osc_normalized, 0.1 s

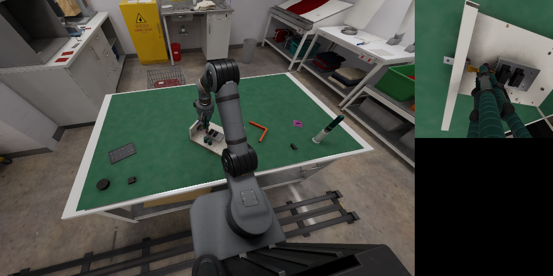R 594 33 72, -1 -1 -100, 25 -97 0, 10. Base. Camera 12 153 747, 58 -13 -80, -22 -98 0

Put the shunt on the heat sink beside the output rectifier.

[0.007, 0.006, -0.008, 0.004, -0.008, -0.001, 0.89, 0.000, 0.000, 0.000]
